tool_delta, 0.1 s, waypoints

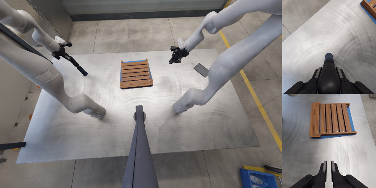R 248 608 522, -43 90 -2, -6 0 100, 10. L -555 607 523, 8 99 10, 80 -1 -60, 36. Camera 800, 0 93 36, 100 0 0

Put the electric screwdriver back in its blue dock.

R500500501500500500499 L499500504500500500488
